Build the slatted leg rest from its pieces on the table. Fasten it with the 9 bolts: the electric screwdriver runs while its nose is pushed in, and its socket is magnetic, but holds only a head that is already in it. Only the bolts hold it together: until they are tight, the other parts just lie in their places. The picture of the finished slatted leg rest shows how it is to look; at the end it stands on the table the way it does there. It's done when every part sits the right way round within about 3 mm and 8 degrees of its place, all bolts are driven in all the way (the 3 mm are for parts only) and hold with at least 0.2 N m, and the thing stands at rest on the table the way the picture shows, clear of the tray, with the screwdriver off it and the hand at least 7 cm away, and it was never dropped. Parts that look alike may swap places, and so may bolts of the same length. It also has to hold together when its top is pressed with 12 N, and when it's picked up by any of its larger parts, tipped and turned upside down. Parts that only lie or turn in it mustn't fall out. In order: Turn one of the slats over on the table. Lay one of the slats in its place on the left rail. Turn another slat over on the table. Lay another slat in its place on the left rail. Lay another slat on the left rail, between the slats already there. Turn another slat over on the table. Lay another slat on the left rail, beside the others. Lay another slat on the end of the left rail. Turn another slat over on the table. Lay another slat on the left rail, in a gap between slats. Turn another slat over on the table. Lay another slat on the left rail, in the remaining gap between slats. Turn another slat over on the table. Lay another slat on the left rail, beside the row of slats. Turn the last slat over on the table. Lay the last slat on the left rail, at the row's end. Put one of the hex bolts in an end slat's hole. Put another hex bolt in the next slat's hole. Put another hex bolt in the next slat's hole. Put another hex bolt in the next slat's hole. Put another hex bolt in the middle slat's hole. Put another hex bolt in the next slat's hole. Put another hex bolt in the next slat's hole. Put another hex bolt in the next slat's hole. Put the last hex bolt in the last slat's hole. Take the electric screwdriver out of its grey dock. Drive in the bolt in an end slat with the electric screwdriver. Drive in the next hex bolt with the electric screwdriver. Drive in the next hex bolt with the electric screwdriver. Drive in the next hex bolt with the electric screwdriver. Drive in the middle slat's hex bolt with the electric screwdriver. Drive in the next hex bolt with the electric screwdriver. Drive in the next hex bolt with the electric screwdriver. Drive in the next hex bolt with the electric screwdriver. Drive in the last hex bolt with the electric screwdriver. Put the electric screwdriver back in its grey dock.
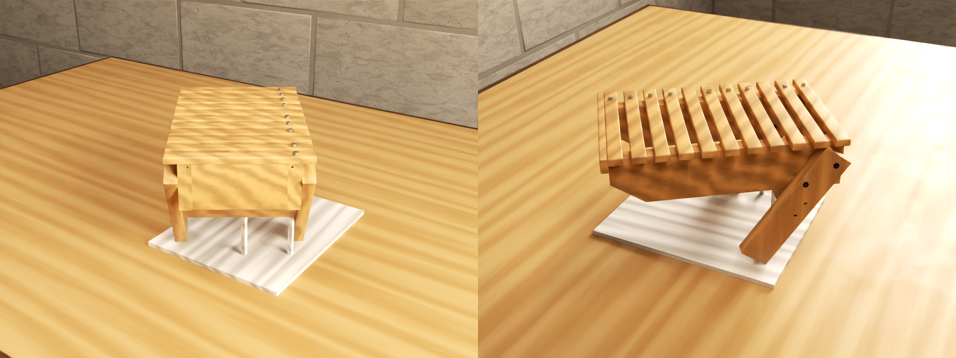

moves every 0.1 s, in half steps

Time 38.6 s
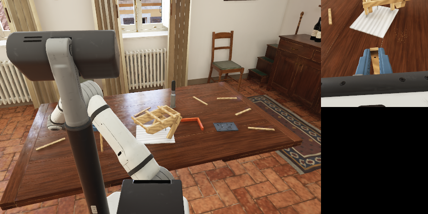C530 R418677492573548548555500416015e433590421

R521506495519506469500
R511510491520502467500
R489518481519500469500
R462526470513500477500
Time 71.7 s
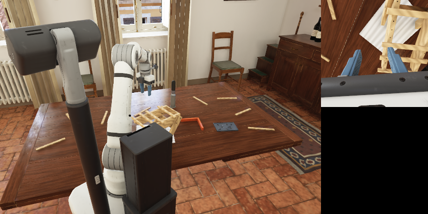C530 R476655554498600502577503436050e465567463

R509500501 B557506468
R511500502 B556505467
R511500502500502500500 B554503465
R512500501 B552502465
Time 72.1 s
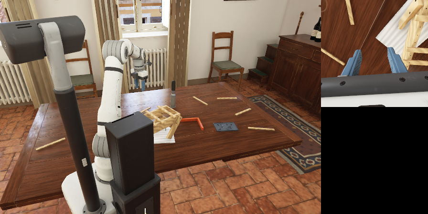C530 R466656572498600502575503434050e452568481

R509498501 B548501469
R499500504500498500500 B545500472
R495500504 B540499474
R492498504500498500500 B535499477
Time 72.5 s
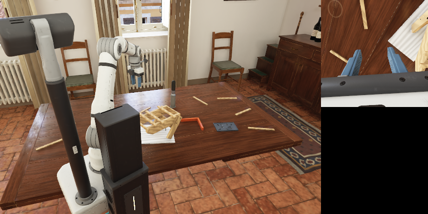C530 R459656586498600502574503433050e442568496

R492498504500498500500 B530498480
R491498503500498500500 B524498482
R491500503500496500500 B518497486
R489500502 B513497490
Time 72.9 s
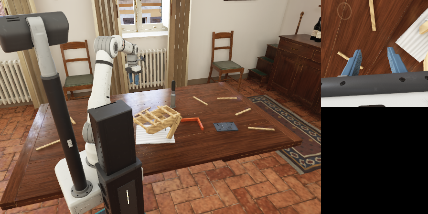C530 R455655594498600502574503433050e437569505

R489500502
R486500503500496500500
R491496499
R492498502
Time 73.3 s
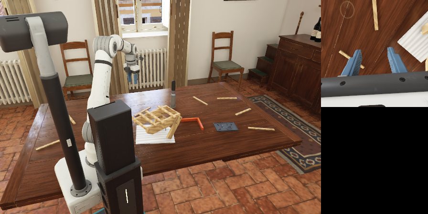C530 R452655595498600502575503434050e435569507

hold
hold
hold
hold
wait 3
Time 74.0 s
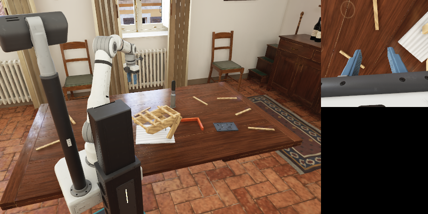C530 R452655595498600502575503434050e435569507

B500500500
hold
hold
hold
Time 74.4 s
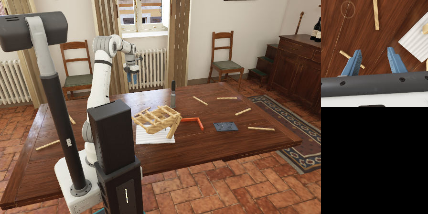C530 R451655595498600502575503434050e435569507

hold
hold
hold
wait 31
R500504500501500498476
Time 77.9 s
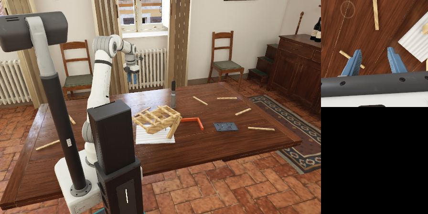C530 R452655595498600502575503434050e435569507

R501510498505500496500
R501524498510500492500
R499540497516500487500
R499556497521500480500
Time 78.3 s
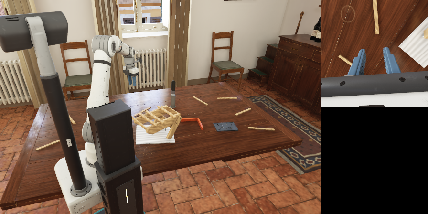C530 R452661595504600509575503434030e434567505

R503566495524500475500
R504568493526500476500
R503564495526500476500
R502556497523498480500
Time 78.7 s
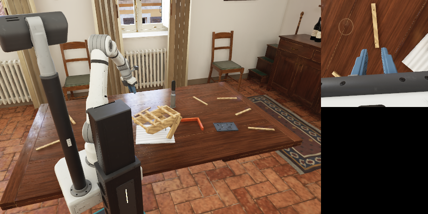C530 R453674594521594526575502434026e430566503

R501548498521498483500
R501540496516500487500
R499534497512500489500
R500530500512500489500
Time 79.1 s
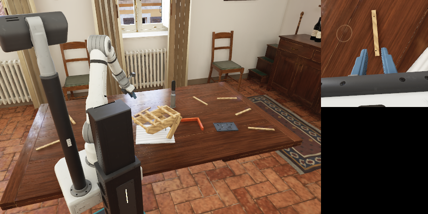C530 R453683594530588538576502435026e429567505

R501526498511500491500
R502524497508500491500
R501522498508500491500
R501524498511500491500
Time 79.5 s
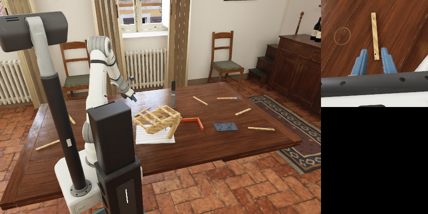C530 R453689593536583544576501435026e428569508

R499524497511500491500
R499526497511500491500
R500528500512500489500
R500532500512500489500
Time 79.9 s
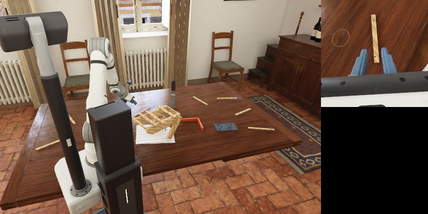C530 R453695593542576550576501435026e426572512

R500536500512500489500
R501542498511500491500
R501548498509500494500
R500544500
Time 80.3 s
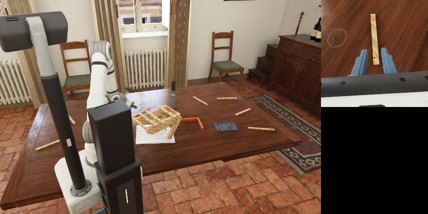C530 R454703593546569556576501435026e425578521

R498532499
R498516499
R501506498
hold
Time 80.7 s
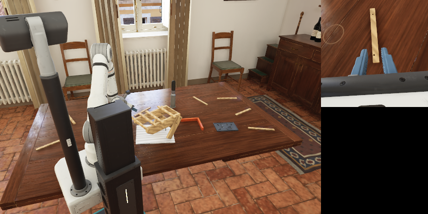C530 R453708593546568556576501435026e425581524

hold
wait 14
R500500500
R500510500
R500524500
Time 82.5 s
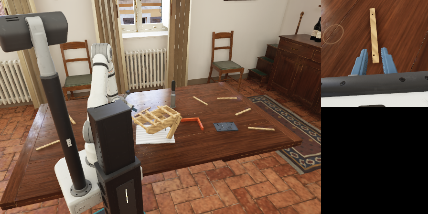C530 R453709593546569556576501435026e425582525

R501540503
R499550502
R500542500
R500526500
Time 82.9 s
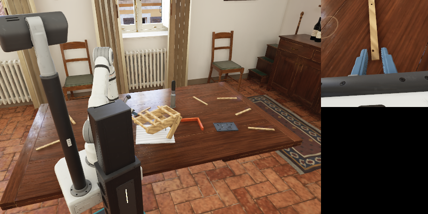C530 R453718593547569556576501435026e425588531

R498512499
hold
hold
R500500500500500500486
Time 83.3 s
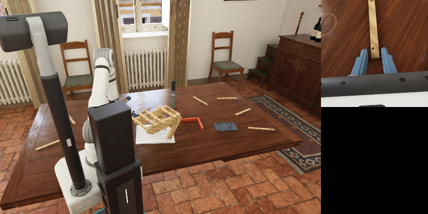C530 R453719593546568556576501435026e425590532

hold
hold
hold
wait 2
R501498498500500500496
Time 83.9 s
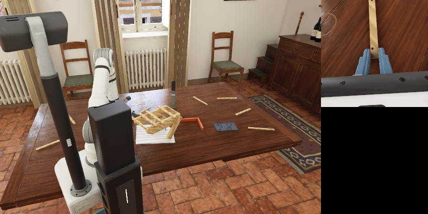C530 R453719593546569556576501435016e424590532

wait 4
R500500500
hold
R500498500
R500488500
R502476501499502502500
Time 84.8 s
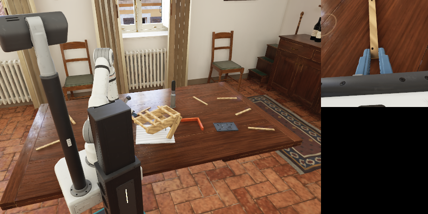C530 R453718593546569556576501435016e425589532

R502468501493506507500
R502464504488512511500
R500468507485514514500
R497472508485514514500
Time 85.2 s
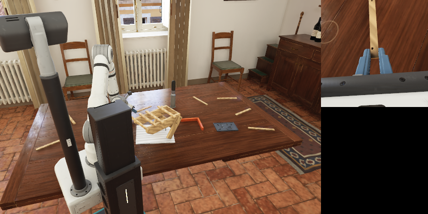C530 R454712594545576547571501430016e425583526

R497476508488514514500
R498478506489512512500
R499478504489512512500
R499478504489512512500
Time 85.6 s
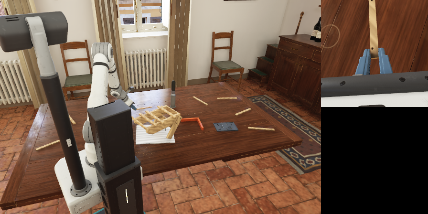C530 R453707595542583537564502423016e426579523

R499476504490512515500
R497474505490512515500
R496474507490512515500
R497474508489514517500
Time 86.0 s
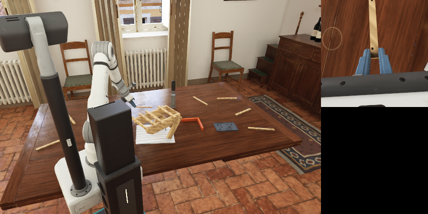C530 R453702596535590527557502418016e428577520

R499472509487518520500
R498470511486520524500
R496468509487520527500
R496466509487522530500
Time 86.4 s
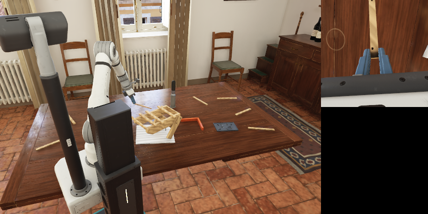C530 R452696598522596514545502411016e431577520

R493466510487522530500
R492468509490522529500
R492472509490522529500
R492472512491522530500
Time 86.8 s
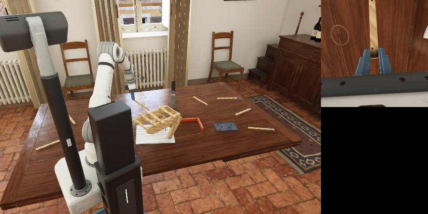C530 R450689600502600504529503404016e436579521

R494474513493522532500
R495474514496522531500
R495478514496522531500
R494480513496522531500
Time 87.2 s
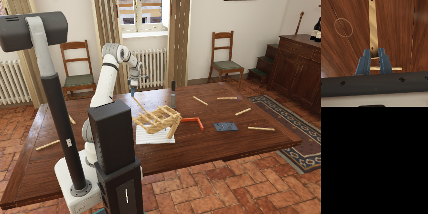C530 R449683603480598501512503401016e441582523

R494484513498522532500
R493486510500522532500
R493488510500522532500
R492490512500522532500
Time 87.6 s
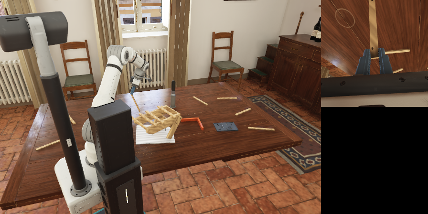C530 R447680605458591505495503400016e447584524

R492492512502522533500
R494494513505520532500
R494496513507514536500
R494500515509508537500
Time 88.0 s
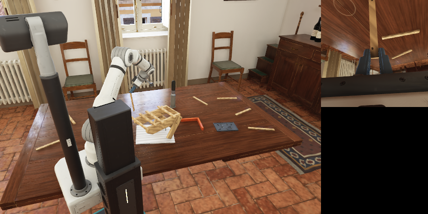C530 R445679608439578514481503402016e452587525

R500506514509504537500
R509510511507502536500
R531518501506502533500
R553528493505500525500
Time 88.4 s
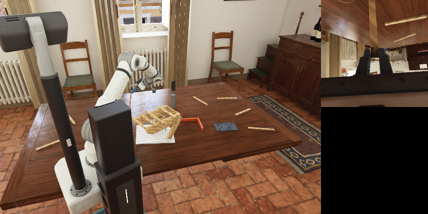C530 R447681610421559519478503402016e460596529

R574530487502500508500
R585532485498500489500
R582538486495500472500
R574540487492500466500
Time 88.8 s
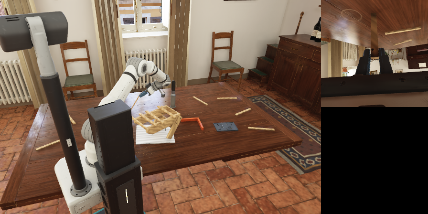C530 R464688607423562519478503402016e469602529

R563538489492500461500
R556538489492500461500
R546538490491500460500
R539540488491500460500
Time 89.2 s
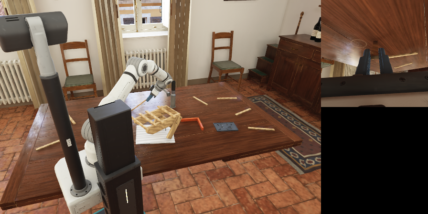C530 R477696605443581514479503402016e469601529

R536544490492500461500
R532550492492500461500
R528552495492500461500
R523550494492500461500
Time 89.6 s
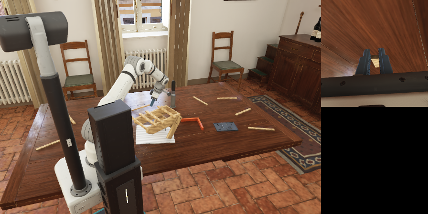C530 R484707603467594510480503402016e466600530

R521550495492500461500
R515550496493500464500
R508546498493500471500
R506536499494500477500
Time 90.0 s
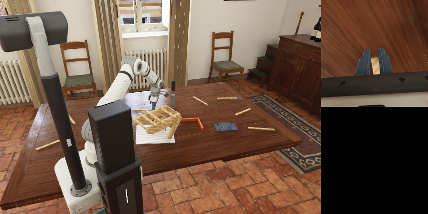C530 R488717602492600505481503402016e461601533

R506526499497500483500
R504516498500500490500
hold
R501502498498500499514
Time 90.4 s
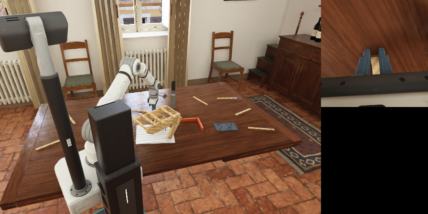C530 R489721602500600503481503402016e459603535

R500500500498500499513
R500500500500500500500
hold
hold
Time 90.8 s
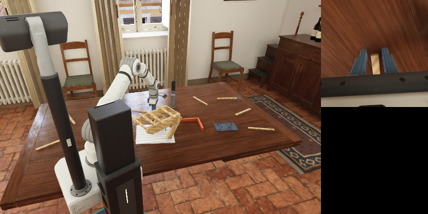C530 R489721602500600503481503402029e459603535

hold
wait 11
R500494500
R501484498
R484480502
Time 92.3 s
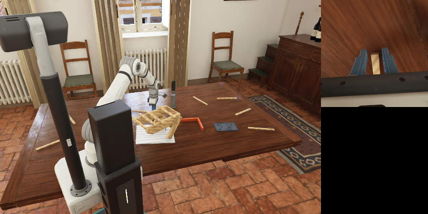C530 R489719602500600503481503402029e459602534

R457484507
R428490514
R407494519
R403500519
